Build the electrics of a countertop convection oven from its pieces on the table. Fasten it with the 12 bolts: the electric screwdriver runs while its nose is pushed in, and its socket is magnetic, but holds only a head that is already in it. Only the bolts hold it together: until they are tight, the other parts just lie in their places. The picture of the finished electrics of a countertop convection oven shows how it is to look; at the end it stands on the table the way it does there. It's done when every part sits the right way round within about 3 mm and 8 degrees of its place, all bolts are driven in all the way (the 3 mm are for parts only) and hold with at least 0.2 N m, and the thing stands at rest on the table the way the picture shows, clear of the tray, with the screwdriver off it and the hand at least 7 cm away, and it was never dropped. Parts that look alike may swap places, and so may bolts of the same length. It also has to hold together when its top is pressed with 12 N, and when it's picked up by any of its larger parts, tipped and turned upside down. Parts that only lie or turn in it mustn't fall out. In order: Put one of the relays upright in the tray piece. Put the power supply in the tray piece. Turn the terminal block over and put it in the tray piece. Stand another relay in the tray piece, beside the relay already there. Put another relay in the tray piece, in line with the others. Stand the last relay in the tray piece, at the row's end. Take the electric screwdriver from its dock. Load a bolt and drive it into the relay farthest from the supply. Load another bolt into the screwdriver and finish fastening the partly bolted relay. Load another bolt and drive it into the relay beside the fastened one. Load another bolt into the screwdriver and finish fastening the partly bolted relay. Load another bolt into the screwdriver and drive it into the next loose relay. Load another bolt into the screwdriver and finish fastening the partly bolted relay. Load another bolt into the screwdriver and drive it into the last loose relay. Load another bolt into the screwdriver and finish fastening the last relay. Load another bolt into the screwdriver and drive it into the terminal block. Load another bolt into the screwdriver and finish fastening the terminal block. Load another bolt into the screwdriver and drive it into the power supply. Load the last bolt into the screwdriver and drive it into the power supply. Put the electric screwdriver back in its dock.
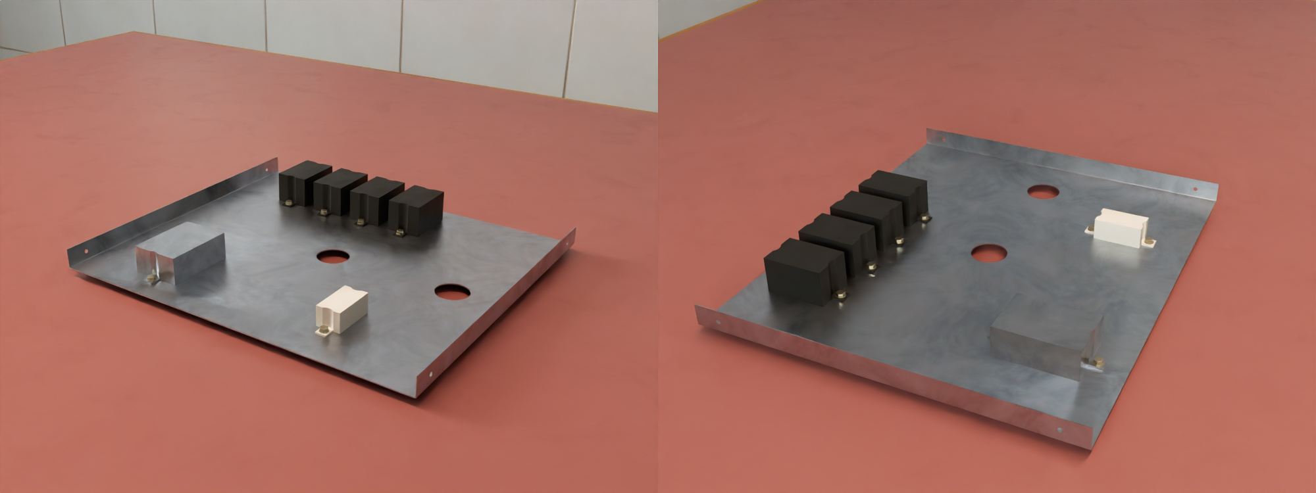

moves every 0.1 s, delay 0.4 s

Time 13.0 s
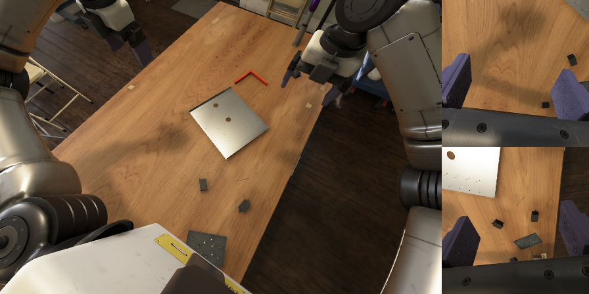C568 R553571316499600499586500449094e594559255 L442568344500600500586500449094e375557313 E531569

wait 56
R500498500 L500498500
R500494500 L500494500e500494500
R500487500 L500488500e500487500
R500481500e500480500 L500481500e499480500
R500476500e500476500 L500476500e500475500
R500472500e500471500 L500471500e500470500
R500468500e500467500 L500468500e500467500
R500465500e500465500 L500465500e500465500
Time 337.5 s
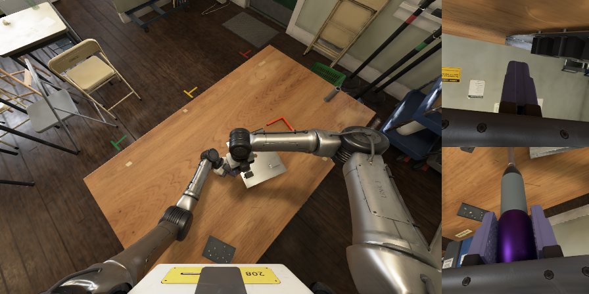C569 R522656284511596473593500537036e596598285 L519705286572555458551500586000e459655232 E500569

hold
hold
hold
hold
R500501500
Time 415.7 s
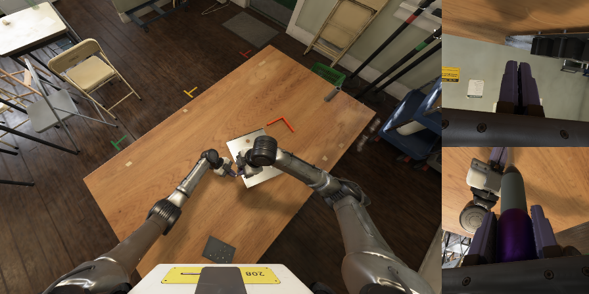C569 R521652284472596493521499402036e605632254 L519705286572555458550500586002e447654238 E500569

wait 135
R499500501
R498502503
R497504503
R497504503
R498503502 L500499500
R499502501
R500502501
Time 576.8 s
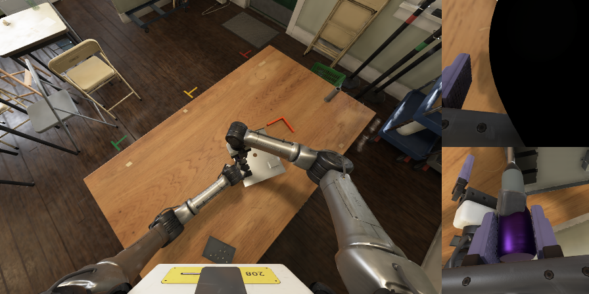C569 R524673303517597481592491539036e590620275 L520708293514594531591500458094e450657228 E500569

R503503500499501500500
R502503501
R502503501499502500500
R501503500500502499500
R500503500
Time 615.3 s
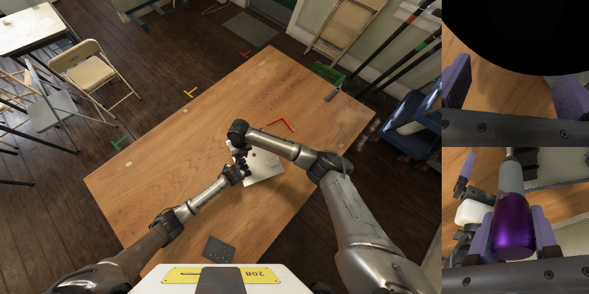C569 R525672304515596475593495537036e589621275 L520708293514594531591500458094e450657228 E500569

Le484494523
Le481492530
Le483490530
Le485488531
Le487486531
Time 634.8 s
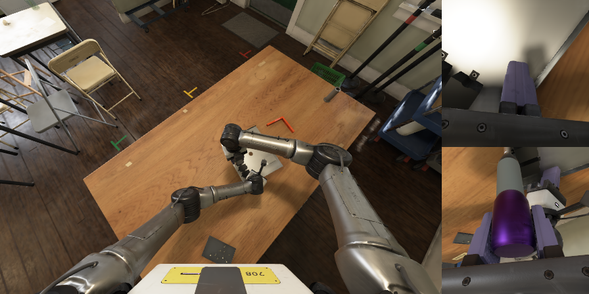C569 R520672300521595478592488536037e586616280 L554717289529587541582500442000e469645248 E500569

R501499499500500499500
R501499499499500500500
R502499499499500500500
R502500498499500500500
R502500499499500500500
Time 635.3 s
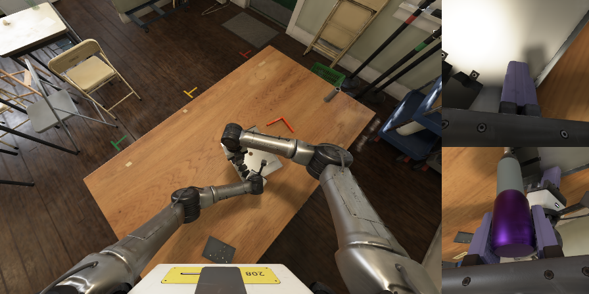C569 R521672300520595478593489536037e587616280 L554717289529587541582500442000e469646248 E500569

R502501498499500499522
hold
hold
hold
hold
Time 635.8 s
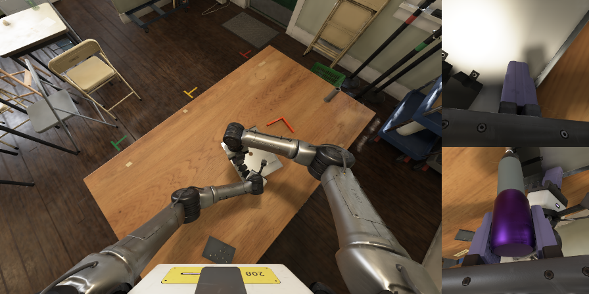C569 R521672300517596476593492536036e588616279 L554717289529587541582500442000e469646248 E500569

hold
hold
hold
hold
hold
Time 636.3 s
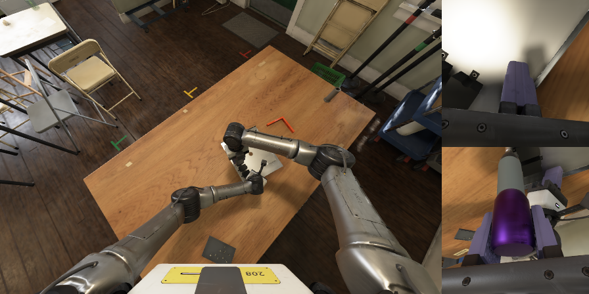C569 R522672300517595476593492536036e588616279 L554717289529587541582500442000e469646248 E500569

R499500500500501500500
R499500500500503500500
R498501500501506501500
R498502500502511501500
R498502500503515501500
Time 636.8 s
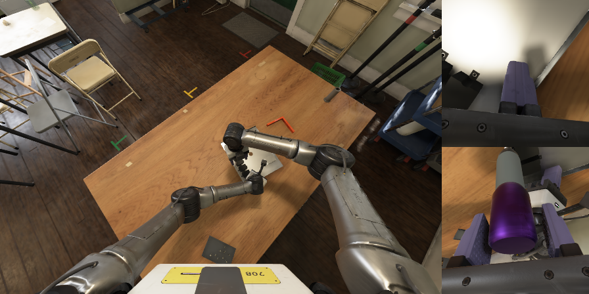C569 R522672300518595476593492536058e588616279 L554717289529587541582500442000e469646248 E500569

R499502501503519501500
R499502501502521501500
R498502501502521501500
R497502501502521501500
R497503501502522501500
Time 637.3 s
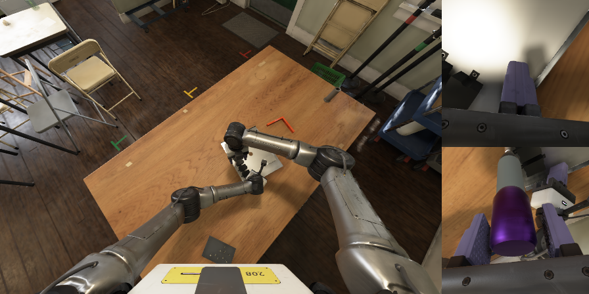C569 R521672300513596476598492519058e589618277 L554717289529587541582500442000e469646248 E500569

R497502501501522501500
R498502501500522502500e505505495
R498502501500522502500 L498506497500500500500
R498502501500520501500
R497501500500517501500
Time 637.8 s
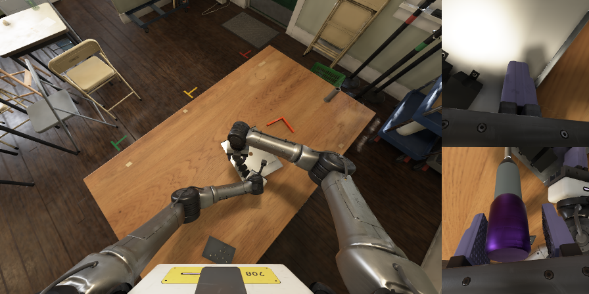C569 R520673302502597476598493479058e591622274 L554717289529587541582500442000e469646248 E500569

R499501500500512501500
R500501500500507501500
R500501499500503500500
hold
hold
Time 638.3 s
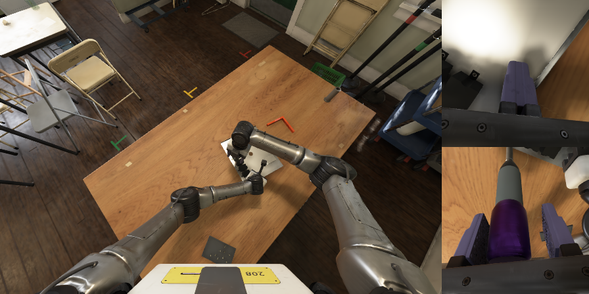C569 R519674303491597477584495445058e593624271 L554717289529586541581500442000e468646248 E500569

hold
hold
hold
hold
hold
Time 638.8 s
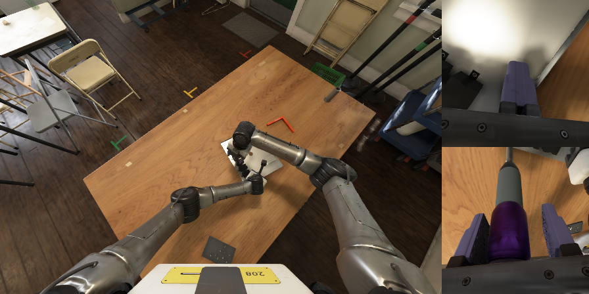C569 R519674303491597478582495443058e593624271 L554717289529586541581500442000e468646248 E500569

hold
hold
hold
hold
hold
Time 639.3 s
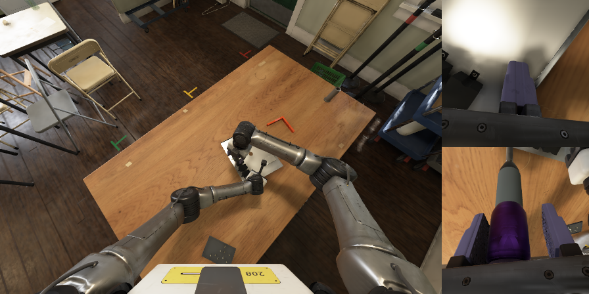C569 R519674303491597478582495443058e593624271 L554717289529586541581500442000e468646248 E500569

hold
hold
hold
hold
hold
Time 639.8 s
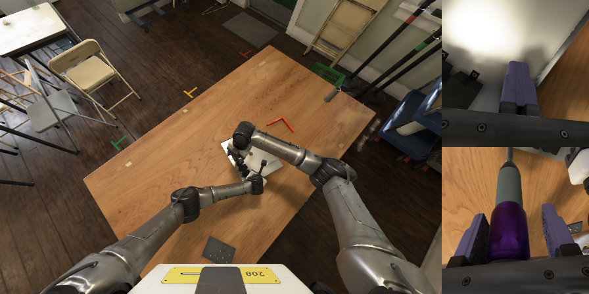C569 R519674303491597478582495443058e593624271 L554717289529586541581500442000e468646248 E500569

hold
hold
hold
hold
hold
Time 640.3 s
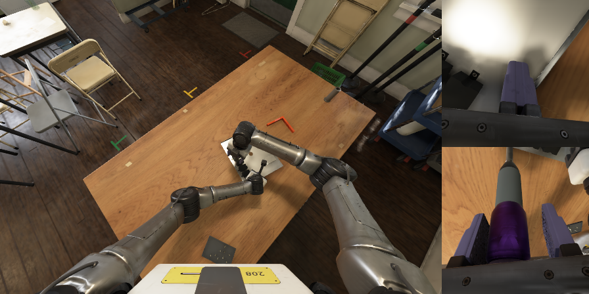C569 R519674303491597478582495443058e593624271 L554717289529586541581500442000e468646248 E500569

hold
hold
hold
hold
hold
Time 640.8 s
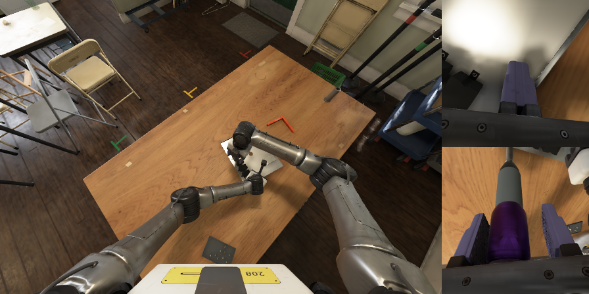C569 R519674303491597478582495443058e593624271 L554717289529586541581500442000e468646248 E500569

hold
hold
hold
hold
hold
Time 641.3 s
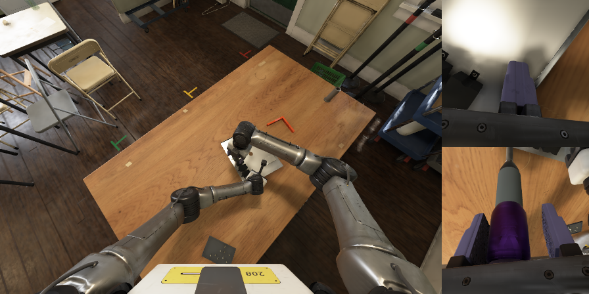C569 R519674303491597478582495443058e593624271 L554717289529586541581500442000e468646248 E500569

hold
hold
hold
hold
hold
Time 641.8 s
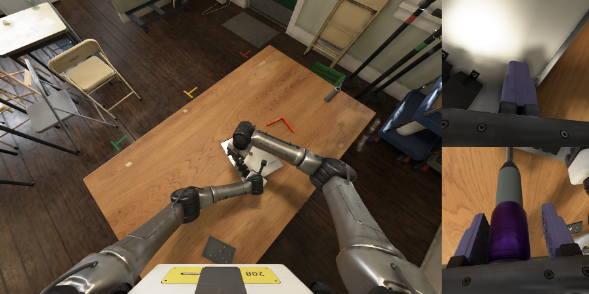C569 R519674303491597478582495443058e593624271 L554717289529586541581500442000e468646248 E500569

hold
hold
hold
hold
hold
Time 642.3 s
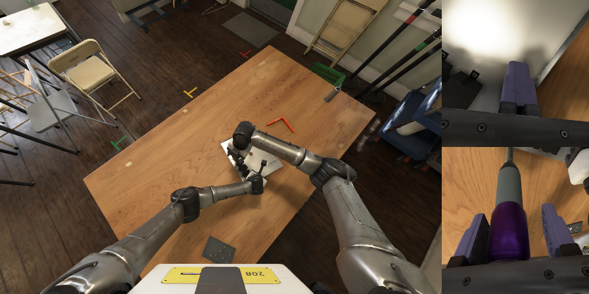C569 R519674303491597478582495443058e593624271 L554717289529586541581500442000e468646248 E500569

hold
hold
hold
hold
hold
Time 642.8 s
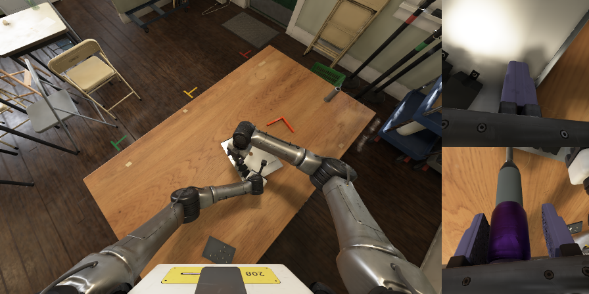C569 R519674303491597478582495443058e593624271 L554717289529586541581500442000e468646248 E500569

hold
hold
hold
hold
hold
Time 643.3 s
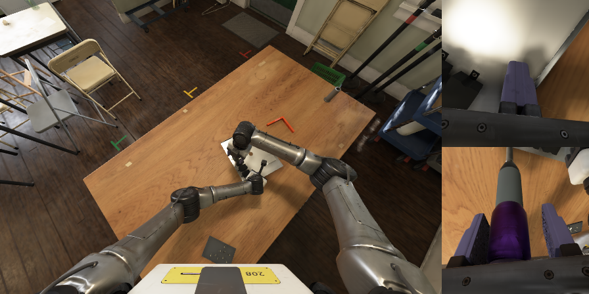C569 R519674303491597478582495443058e593624271 L554717289529586541581500442000e468646248 E500569

hold
hold
hold
hold
hold
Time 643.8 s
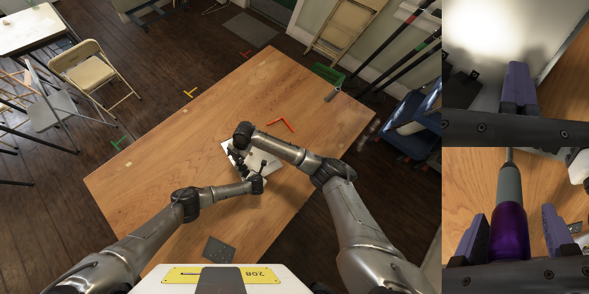C569 R519674303491597478582495443058e593624271 L554717289529586541581500442000e468646248 E500569

hold
R499501499499500500500
R500501500 L498507497
R500502502498500500500
R500503502 L498508497
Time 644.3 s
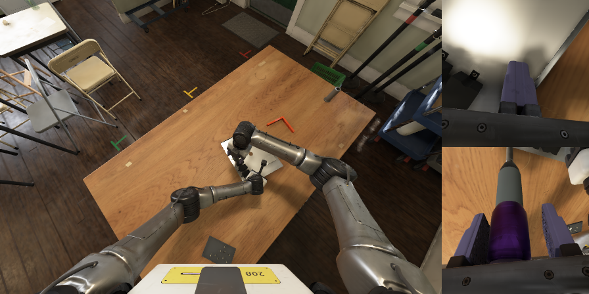C569 R519674303491597478582495443058e593624271 L554717289529586541581500442000e468646248 E500569

R499503502498500500500 L499509497e504498501
hold
R499501500 L499509497
hold
R500500499500500500460
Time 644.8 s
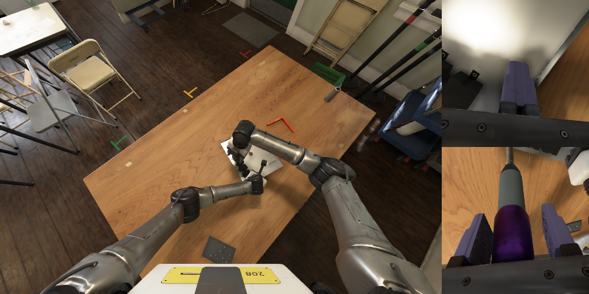C569 R519674304491597476582493443058e592624271 L554717289529586541581500442000e468645249 E500569

R501500499500500500460 L498510497
R501500498499500500460
R500501498
R500501498500501500460
R500501499500500500460
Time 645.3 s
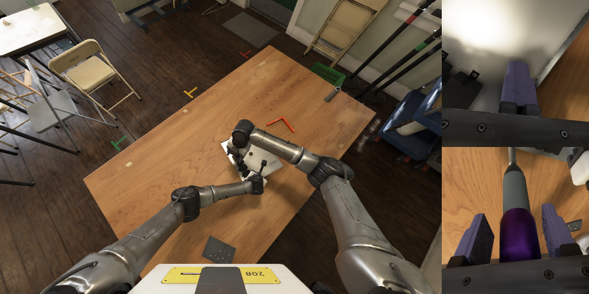C569 R519675304491596475582493444058e591624271 L554717289529586541581500442000e469645249 E500569

R500500499500500500463
hold
hold
hold
hold
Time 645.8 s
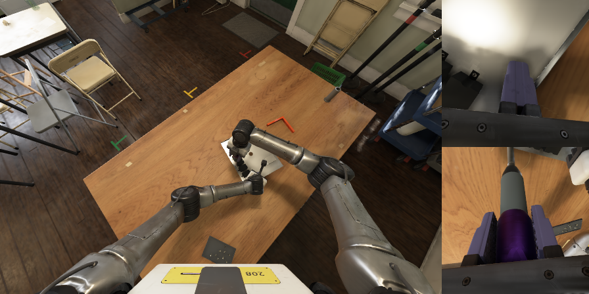C569 R519675304491596474582492443036e591625271 L554717289529586541581500442000e468645249 E500569

hold
hold
hold
hold
R500501498
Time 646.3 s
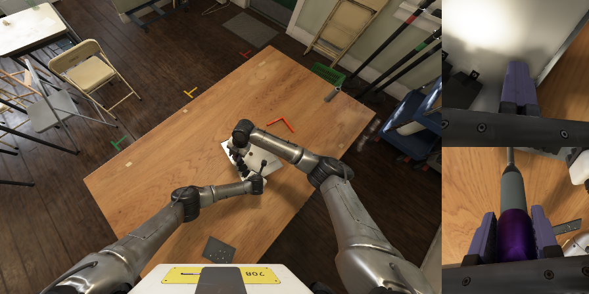C569 R519675304491596474582492443037e591624272 L554717289529586541581500442000e468645249 E500569

hold
hold
R499501499499500500500
R499500500
R498500501498500499500
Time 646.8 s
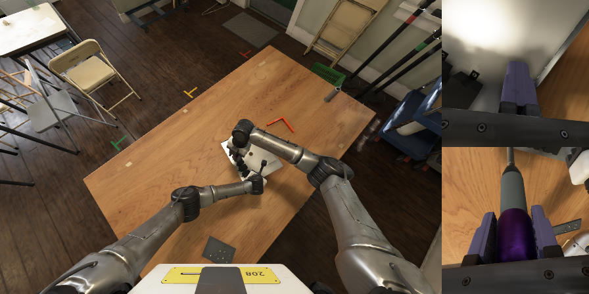C569 R519675304491596474582492443037e591624271 L554717289529586541581500442000e468645249 E500569

R497500501
R497499501497500499500
R498499501497500500500
R497499502497501500500
R497499502497501499500
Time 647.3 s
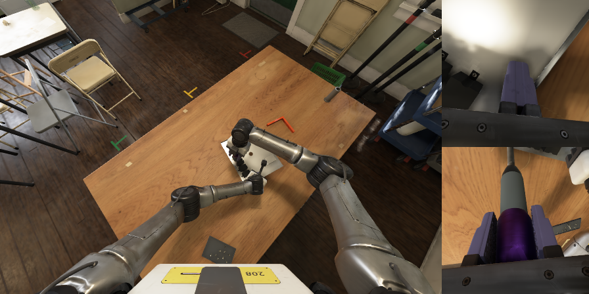C569 R518675305492596473582490443037e589624273 L554717289529586541581500442000e468645249 E500569

R497498502497500499500
R498498501497500500500 L498511497
R498499501
hold
hold
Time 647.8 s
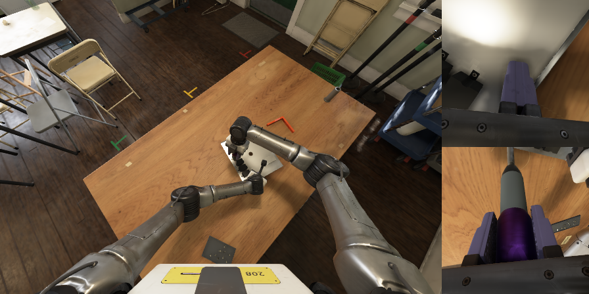C569 R518675306494595469581487443036e587624274 L554717289529586541581500442000e468645249 E500569

R499499500
hold
hold
hold
hold
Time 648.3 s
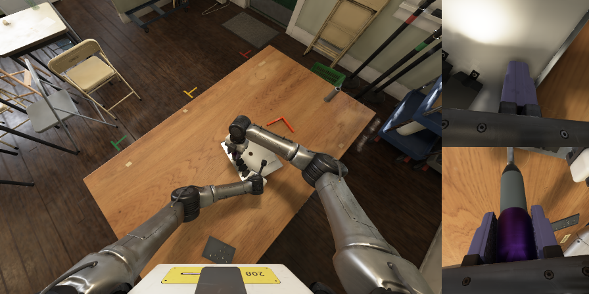C569 R517675307494595469581487443036e587624274 L554717289529586541581500442000e468645249 E500569

hold
hold
hold
hold
hold
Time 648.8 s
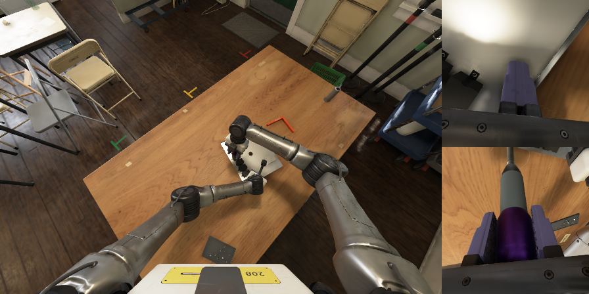C569 R517675307494595468581486444037e586624274 L554717289529586541581500442000e468645249 E500569

hold
hold
hold
hold
R498500501498500499500
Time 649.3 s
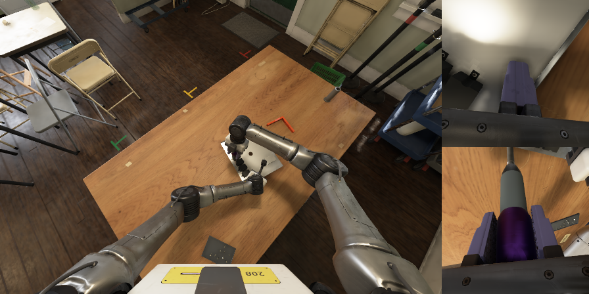C569 R517674307494595468581487443036e587624274 L554717289529586541581500442000e468645249 E500569

R497500501
R497500501498500498500
R496500502497501498500
R496501504496501498500
R495501504496500497500
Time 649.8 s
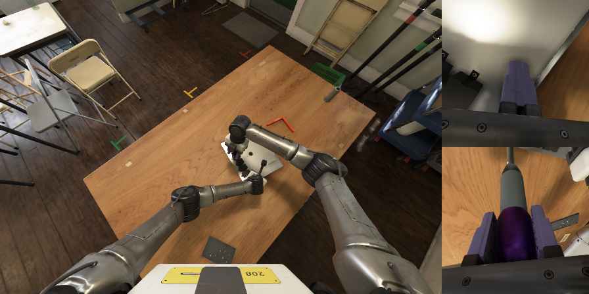C569 R517674307494595468581486444037e586624275 L554717289529586541581500442000e468645249 E500569

R496501504
R497501502498500499500
R498501502498501499500
hold
R499500500
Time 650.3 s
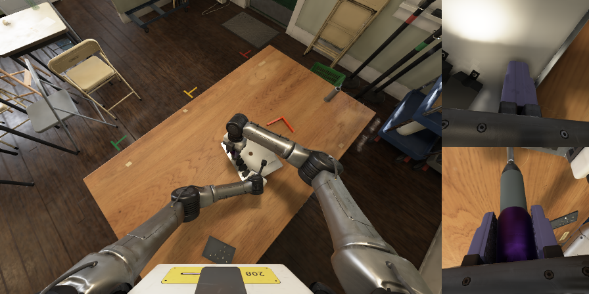C569 R515675308498594465581481444037e582623276 L554717289529586541581500442000e468645249 E500569

hold
hold
hold
hold
hold
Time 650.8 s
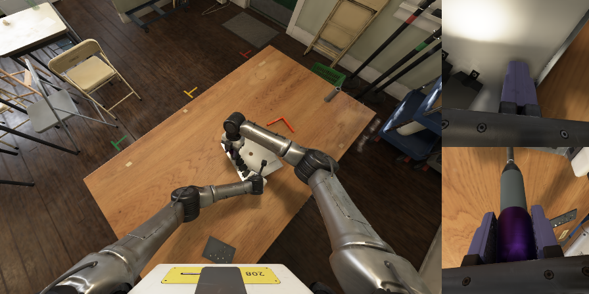C569 R514675309499593463580479444037e580623277 L554717289529586541581500442000e468645249 E500569

hold
hold
hold
hold
hold
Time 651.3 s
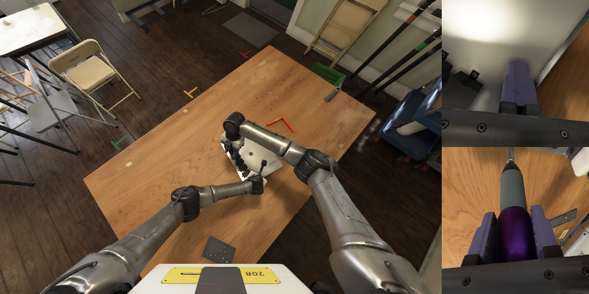C569 R514675309499593463580478444037e580623277 L554717289529586541581500442000e468645249 E500569

hold
hold
hold
hold
hold
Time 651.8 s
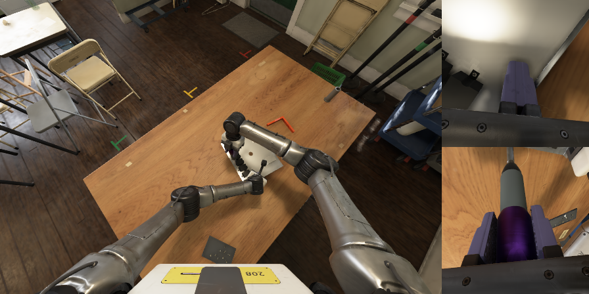C569 R514675309499593463580479444037e580623277 L554717289529586541581500442000e468645249 E500569

hold
hold
hold
R499501500499500500500
R499501500499500500500
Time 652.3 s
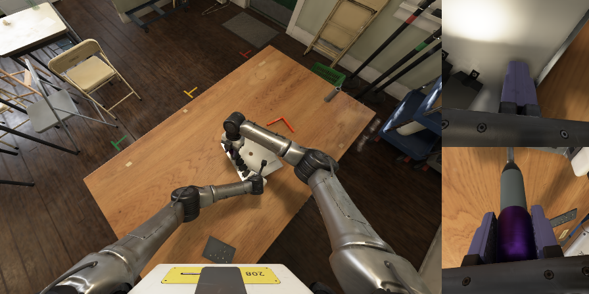C569 R514675309499593463580479444036e580623277 L554717289529586541581500442000e468645249 E500569

R498501500498500499500
R497501500
R498500501498501499500
R497500502497500498500
R497500502497500498500
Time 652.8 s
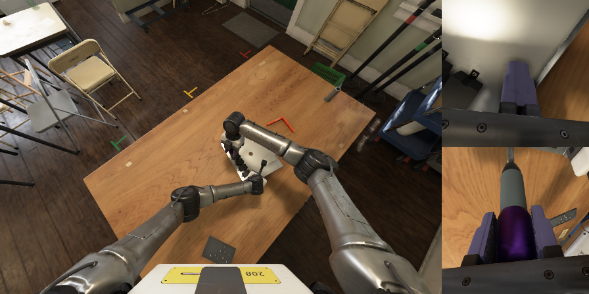C569 R514675309500593463580478444037e578623278 L554717289529586541581500442000e468645249 E500569

R496500501
R495500501498500498500
hold
R497500501498501499500
hold
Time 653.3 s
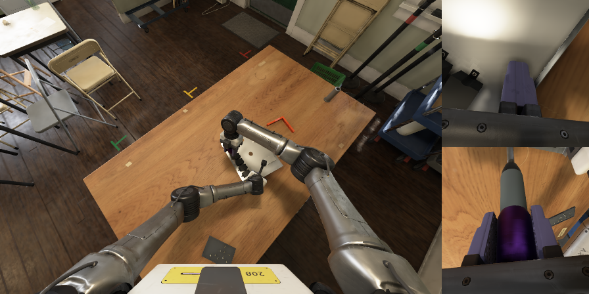C569 R513675310502592460580475445037e576622279 L554717289529586541581500442000e468645249 E500569

hold
hold
hold
hold
hold
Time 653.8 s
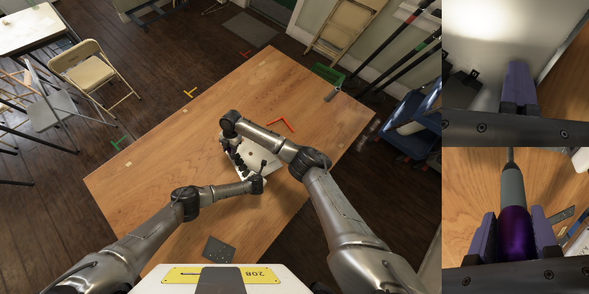C569 R512675310503591460579473445037e575622279 L554717289529586541581500442000e468645249 E500569

R498500500499500499500
hold
hold
R498501500
R498500500
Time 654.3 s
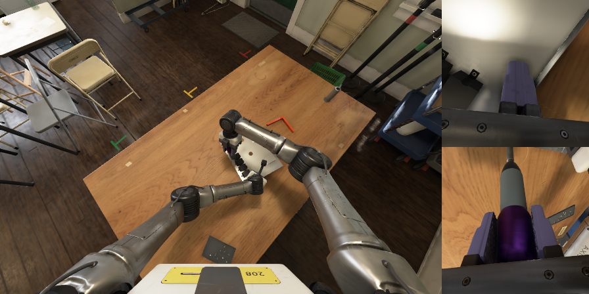C569 R512675310503591459579473445037e574622279 L554717289529586541581500442000e468645249 E500569

hold
hold
hold
hold
hold
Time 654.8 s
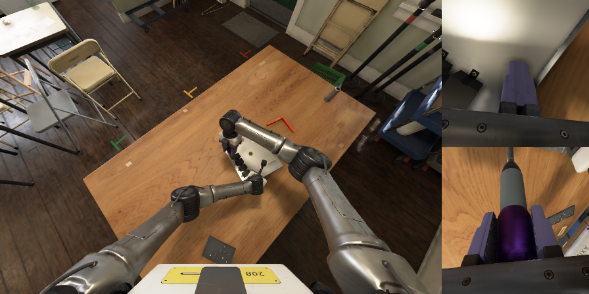C569 R512675310503591459579473445036e575622279 L554717289529586541581500442000e468645249 E500569

hold
hold
hold
hold
hold
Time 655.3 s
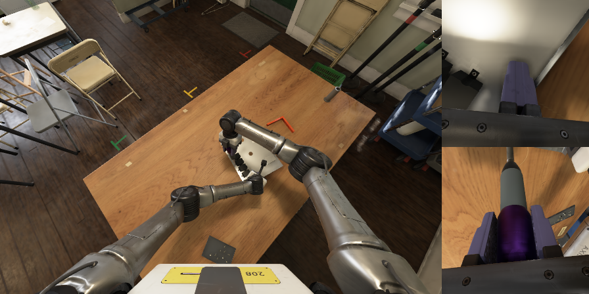C569 R512675310503591459579473445037e574622279 L554717289529587541581500442000e468645249 E500569

hold
R498502500
R498501501
R497501501498500499500
R497502502498500498500
